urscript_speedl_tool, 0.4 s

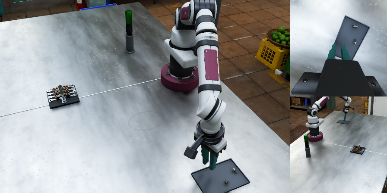R 190 676 516, 15 98 11, 64 -1 -77, 16. Camera 728, 0 63 77, 100 0 0

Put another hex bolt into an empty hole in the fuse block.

speedl(in_tool([0.015, 0.121, 0.040, 0.12, -0.02, -0.46]), a=5)
rq_move(206)
